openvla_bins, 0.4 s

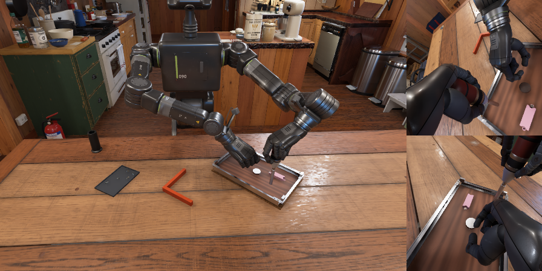R 179 102 948, 29 60 75, 72 38 -58, 4, tips 18 33 106, 18 61 108, 7 43 74, -10 41 66, -21 39 60. L 246 76 799, 0 84 54, 97 -12 19, 28, tips 15 -25 124, 24 -67 125, 6 -67 125, -10 -43 56, -22 -42 51. Base. Camera 658, 0 -84 -54

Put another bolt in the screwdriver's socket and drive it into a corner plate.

128 128 128 128 128 128 9 128 128 128 128 128 128 128 128 128 128 128 128 128 128 128 129 97 109 128 128 128 33 127 129 129 128 128 128 128 128 129 128 128 128 128 128 128 128 128 128
